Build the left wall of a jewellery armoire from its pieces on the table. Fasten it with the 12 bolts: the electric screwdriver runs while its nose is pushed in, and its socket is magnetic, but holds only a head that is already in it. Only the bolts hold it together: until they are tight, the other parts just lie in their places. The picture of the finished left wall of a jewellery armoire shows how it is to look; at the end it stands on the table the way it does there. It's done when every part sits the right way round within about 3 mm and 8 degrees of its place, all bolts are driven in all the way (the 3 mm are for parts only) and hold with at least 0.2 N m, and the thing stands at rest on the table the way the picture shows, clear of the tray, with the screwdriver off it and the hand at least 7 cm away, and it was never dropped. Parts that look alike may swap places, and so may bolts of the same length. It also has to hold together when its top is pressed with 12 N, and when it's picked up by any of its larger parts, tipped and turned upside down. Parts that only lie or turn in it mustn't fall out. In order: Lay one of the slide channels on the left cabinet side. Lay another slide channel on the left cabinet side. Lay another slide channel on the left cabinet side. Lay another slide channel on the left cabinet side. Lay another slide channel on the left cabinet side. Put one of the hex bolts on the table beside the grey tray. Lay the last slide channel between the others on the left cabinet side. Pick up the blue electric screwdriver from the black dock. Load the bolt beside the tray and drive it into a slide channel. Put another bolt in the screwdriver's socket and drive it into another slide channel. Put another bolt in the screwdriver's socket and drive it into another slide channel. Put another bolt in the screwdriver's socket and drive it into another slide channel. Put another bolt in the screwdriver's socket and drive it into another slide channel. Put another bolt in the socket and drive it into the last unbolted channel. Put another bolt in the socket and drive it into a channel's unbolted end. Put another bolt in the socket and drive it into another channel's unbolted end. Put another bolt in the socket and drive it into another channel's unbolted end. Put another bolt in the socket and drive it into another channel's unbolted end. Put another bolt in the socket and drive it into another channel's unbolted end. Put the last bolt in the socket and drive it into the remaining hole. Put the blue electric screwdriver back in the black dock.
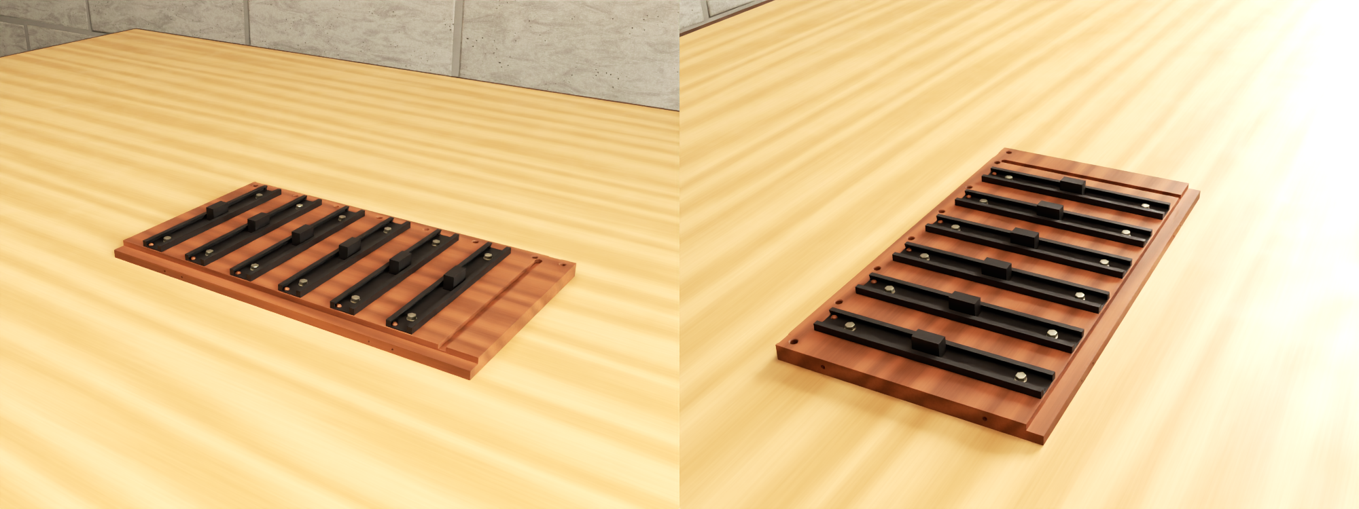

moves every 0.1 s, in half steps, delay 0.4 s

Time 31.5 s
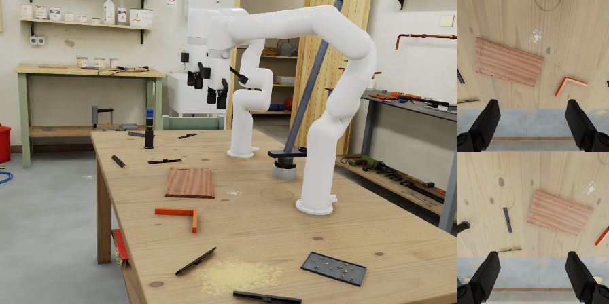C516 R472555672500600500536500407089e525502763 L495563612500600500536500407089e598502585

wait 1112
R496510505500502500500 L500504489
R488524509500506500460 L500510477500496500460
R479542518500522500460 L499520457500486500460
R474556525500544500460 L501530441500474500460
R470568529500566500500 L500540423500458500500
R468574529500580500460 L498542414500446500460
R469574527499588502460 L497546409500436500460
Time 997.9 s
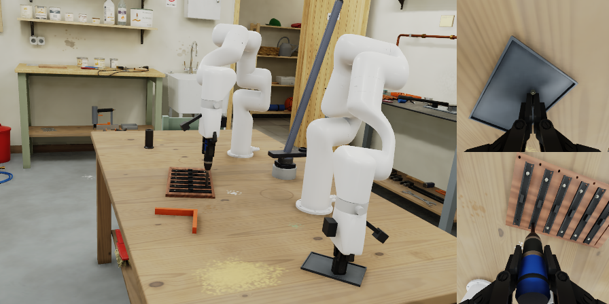C516 R491605618499600499464500593031e519508715 L580638487497600499514500401002e597508563

hold
hold
hold
hold
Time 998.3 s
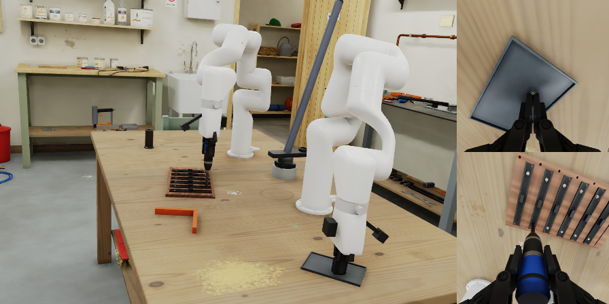C516 R491605618499600499464500593031e519508715 L580638487497600499514500401002e597508563

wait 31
R502514505
R501506503503494499500
R500498500503490499500
R499494497503492499500
R501492498
R500484500
R500478500
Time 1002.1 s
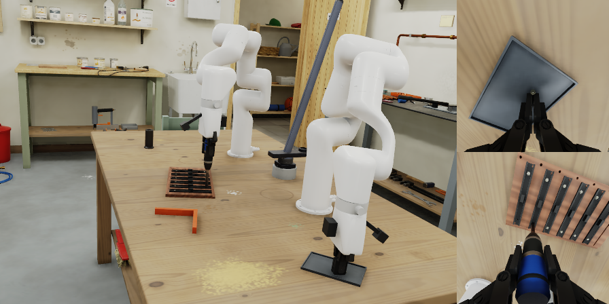C516 R491604618499600500461500592031e519508715 L580638487497600499514500401002e597508563

R500482500
hold
hold
hold
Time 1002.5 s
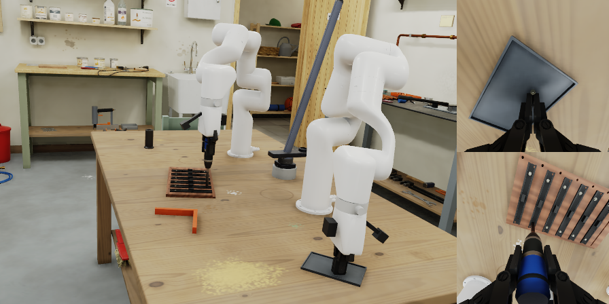C516 R491603618499600500459499591031e518509715 L580638487497600499514500401002e597508563

hold
hold
hold
hold
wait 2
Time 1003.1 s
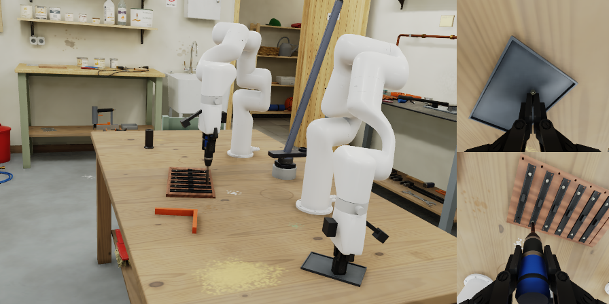C516 R491602618499600501459499591031e519508716 L580638487497600499514500401002e597508563

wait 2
R500494500 L500492500500502500500
R499488497 L500476500
R499482497 L493458506502516501500
R501484498 L485446518504536501500
R501484498 L470450536505558504500
R501484498 L457466554506574507500
R501482496496504499500 L448484566509582510500
R503480492492510497500 L449488564507586511500
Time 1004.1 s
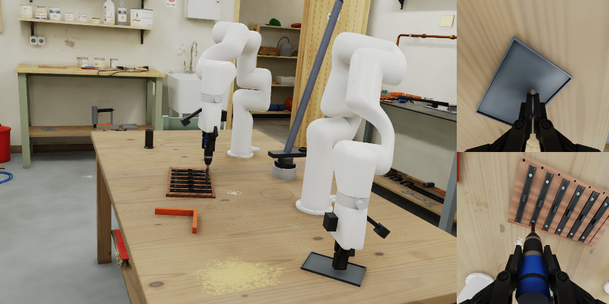C516 R491600617499600501459499591031e519508716 L580634488497600500510500400002e595506567

R503478491491512497500 L453494557507584511500
R505478491491512495500 L451498557506584513500
R503478491491512495500 L454496551505584517500e480498525
R504478489489514494500 L455498552506586519500
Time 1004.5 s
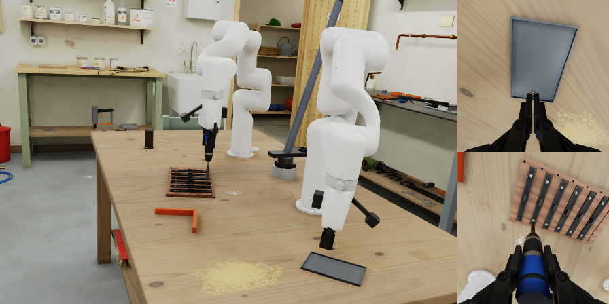C516 R491597617500600500460500592031e519508717 L571626498494600507459504409002e586502578

R504480489488518493500 L459496547504584518500
R502484488486522491500 L457496548503582520500
R504486489485524488500 L454496549504584525500
R504484489483522489500 L459496547503582527500
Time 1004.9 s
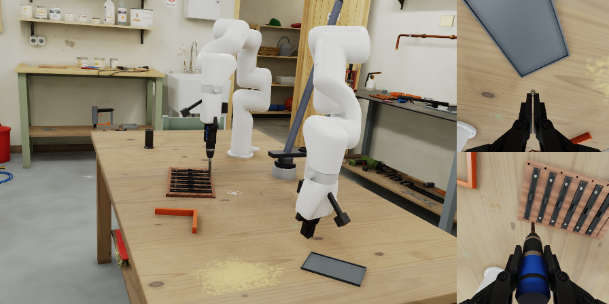C516 R492592615502600493469507595031e519507719 L561625510492599515413500450002e579501585

R505482487483522489500 L461496548501580526500e498500516
R504486489483524487500 L461496549500580528500
R504486489484524486500 L460496551502582530500
R504486489485522484500 L461496549501580532500
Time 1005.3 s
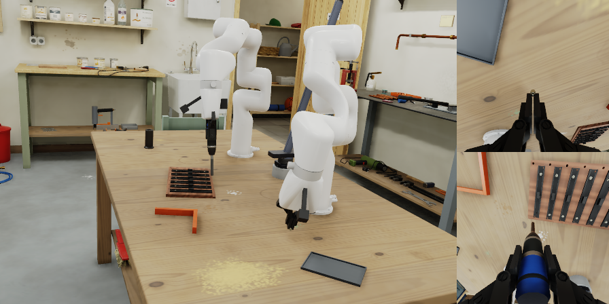C516 R492589612506599484482517597031e519505722 L553624520489597522401488502002e576501590

R507486488485522484500 L461496549498580533500
R505488487484522486500 L459496549498578535500e505500508
R505490487486520486500 L456496550499578538500
R505492487488516487500 L459496549498574540500
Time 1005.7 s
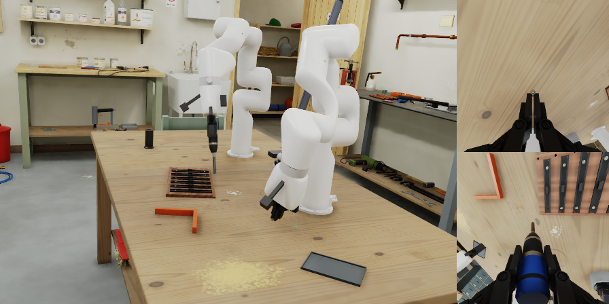C516 R493586610511594469504531595031e520504726 L543623531486594532429468563002e575501593

R503496486490514488500 L455494554497576542500
R506500485491514488500 L455494554497574544500
R506502485491512488500 L454496556497572544500
R506502485491512488500 L450498561496574545500e507500498
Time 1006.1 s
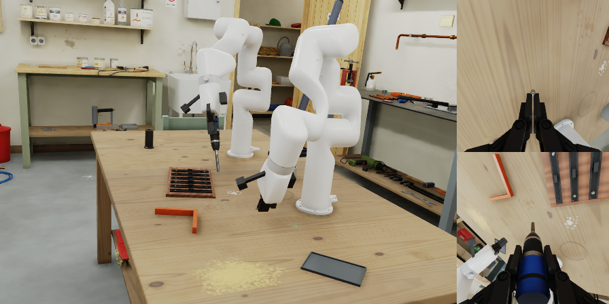C516 R495584607516589457522539589031e521503729 L535622542484590540484458589002e575501596

R504502489495510492500 L447496564494572547500
R505502491498504495500 L444494565494566547500
R505506493499502497500 L444492565495560543500
R502506494 L452494555496546533500
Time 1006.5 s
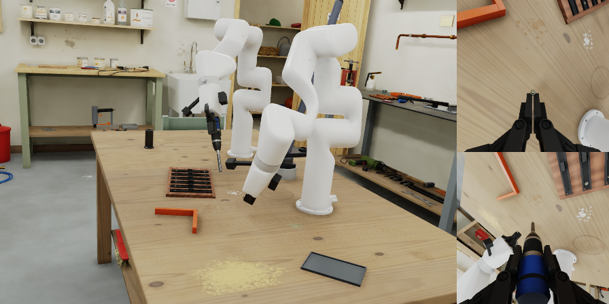C516 R495583604518585450533542584031e521503728 L526621552481586547539463584002e575502598

R501506496498500499500 L464496540498528523500
R502504494 L477498528500512511500
R501504496 L488498515
hold
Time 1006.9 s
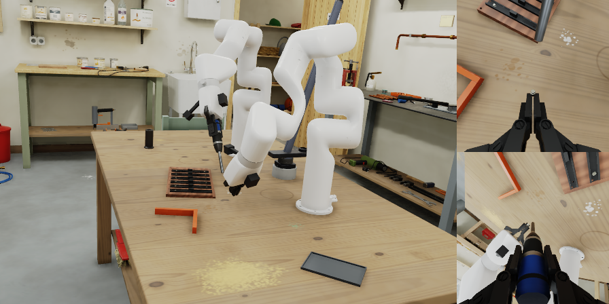C516 R496584602520582446540543581031e520504727 L515620566479582554584487552002e576502599

hold
hold
hold
hold
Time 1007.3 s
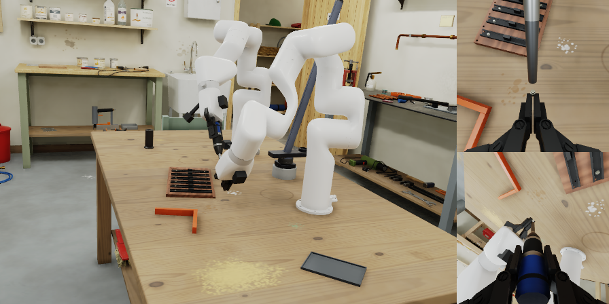C516 R497586601520582446541543580031e520504726 L508620574479579557593500536002e576502599

L500500500
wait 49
R500500500
R500510494
R502518490
R503516491
R503506492
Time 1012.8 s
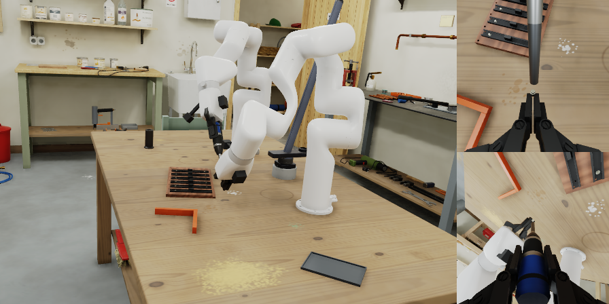C516 R497586601520582446541543580031e520504726 L508619574478579557593500536002e576502599

R501502496
hold
R499500497
R499500497
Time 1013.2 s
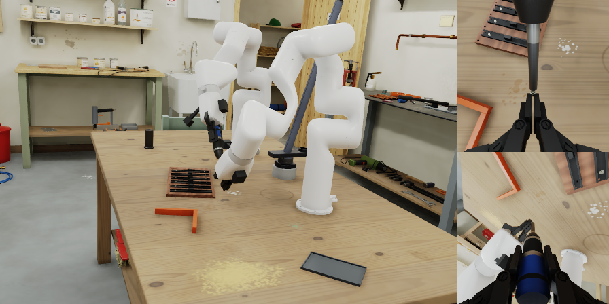C516 R497589599520581446541543580031e520505723 L508619574478579557593500536002e576502599

R501502498
hold
hold
hold
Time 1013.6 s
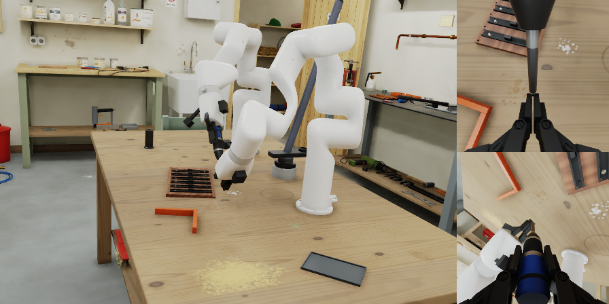C516 R497590598520582446541543580031e519505723 L508619574478579557593500536002e576502599

R500500500
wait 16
R501500498
hold
R500498500
R501498503
hold
hold
R501498498
R501500498
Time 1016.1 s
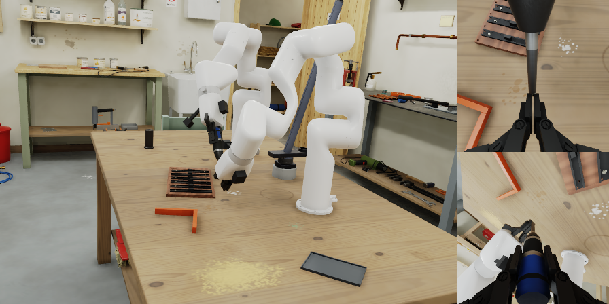C516 R497590598520582446541543581031e519505722 L508620574478579557593500536002e576502599

hold
hold
hold
hold
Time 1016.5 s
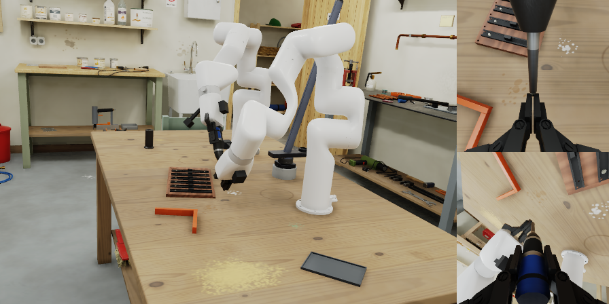C516 R497590598520582446541543580031e520505723 L508619574478579557593500536002e576502599

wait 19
R500500500499498502500
R501500498497488508500
R501502498492474516500
R499502497487454529500
R499502497483436541500
R500500496480426548500
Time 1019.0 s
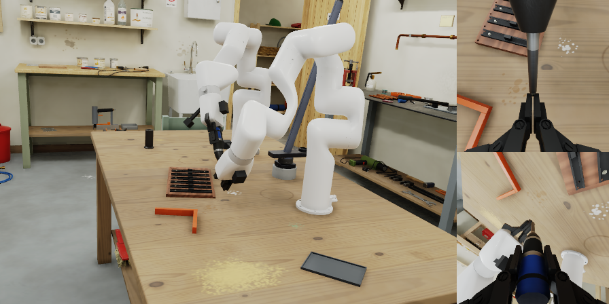C516 R498590598520582446540544581031e520505722 L508619574478579557593500536002e576502599

R497498497479418552500
R500498496478420554500
R501498496480424550500
R501498498481430546500
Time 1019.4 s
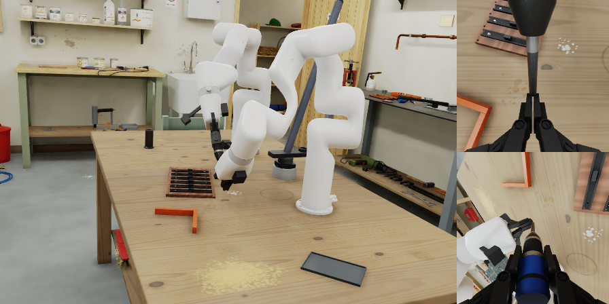C516 R497590598521581445495557582031e519506722 L508620574478579557593500536002e576502599

R501498498484442539500
R501500498492476516500
R500500500502506494500
R498500499503512491500
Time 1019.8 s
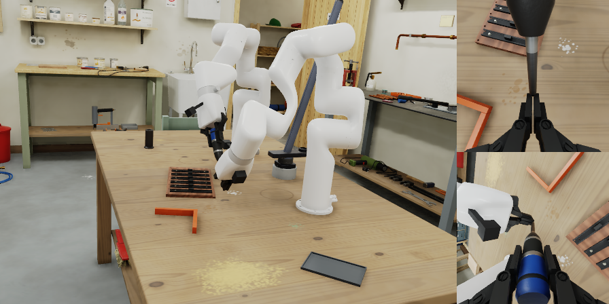C516 R497590597522581446432553552031e518506722 L508619574478579557593500536002e576502599

hold
hold
hold
hold
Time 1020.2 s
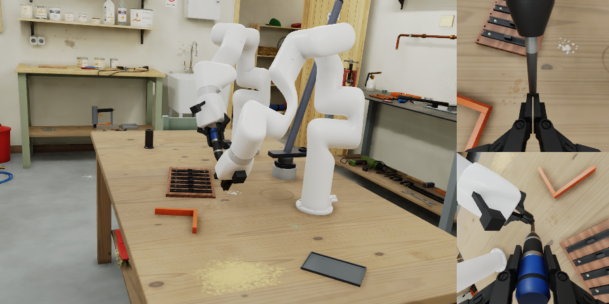C516 R498590597522581446421547538031e517506722 L508619574478579557593500536002e576502599

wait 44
L500500500499500502509
hold
L500500500500500500500
hold
hold
hold
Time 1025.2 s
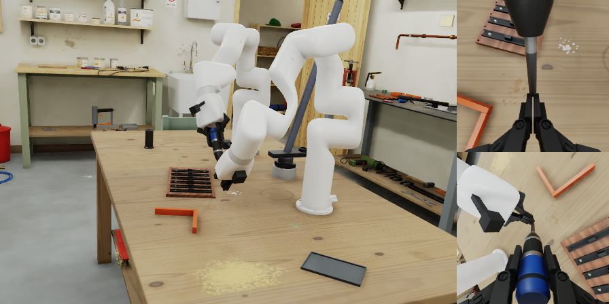C516 R497590597522581446422548540031e517506722 L508620574478579557593500536002e576502599

hold
R498488506 L503498491e504498489
R495478513500502500500 L509494476
R488474521513512500500 L515484459492500497500
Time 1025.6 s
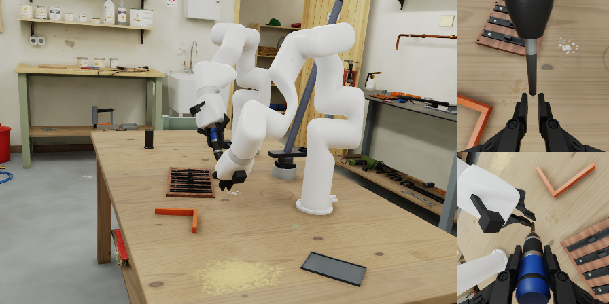C516 R498590597522581446422548540031e517506721 L508620574478579557593500536015e576502599

R485480529533524497500 L520474446483500494500
R483494528546536498500 L522460435471500487500
R479512528555546501500 L527448427456500482500e506516589
R482530525557552506500 L527442427448502479500
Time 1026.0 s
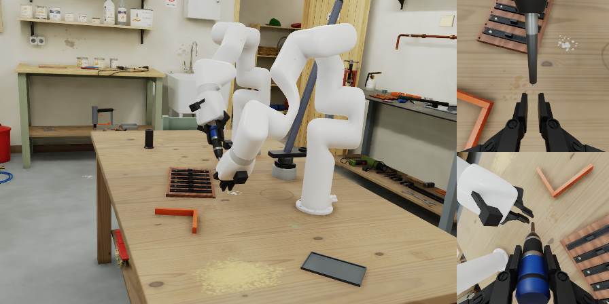C516 R497587599521582446423548542031e518505723 L509619571478580556593500536015e576501598

R487536517553554511500 L529442427446500478500
R493540508541542511500e506530436 L525446437452500480500
R495544507529530508500 L521454448463502484500
R499538504515516506500 L516470463478500490500
